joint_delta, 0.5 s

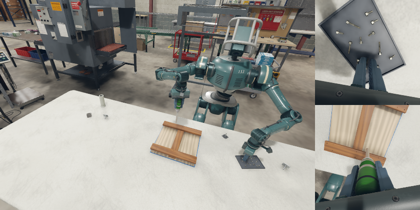R joints 76 58 -60 108 89 -110 18, 433 -285 1026, 0 0 -100, 50 -87 0, 31. L joints 53 38 -69 89 62 -86 115, 477 198 780, 0 0 -100, 93 -38 0, 8. Torso joints 391. Base. Camera 1264 -148 1595, -78 -27 -56, -35 94 4

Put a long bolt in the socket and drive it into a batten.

R501500501500500500501469 L495498499494496507497492 B500500500
